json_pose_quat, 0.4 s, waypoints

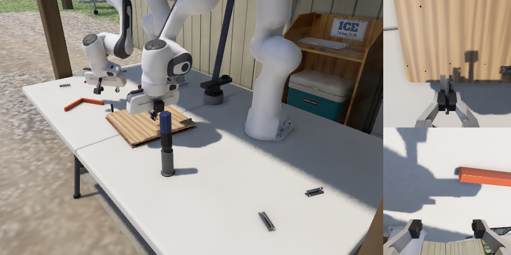R 408 -330 68, -27 -20 -94, 61 -79 -1, 72. L 436 120 108, -2 -21 -98, -100 9 1, 5. Camera 946 966 587, -56 -67 -48, -77 64 0
{"right": {"position": [0.408, -0.330, 0.068], "rotation": [0.052, 0.932, 0.319, -0.165], "gripper": 0.072}, "left": {"position": [0.436, 0.120, 0.108], "rotation": [0.079, 0.671, -0.734, 0.069], "gripper": 0.005}}

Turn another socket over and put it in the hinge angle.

{"right": {"position": [0.436, -0.425, 0.067], "rotation": [0.083, 0.898, 0.389, -0.190]}, "left": {"position": [0.434, 0.115, 0.099], "rotation": [0.079, 0.668, -0.737, 0.068], "gripper": 0.000}}
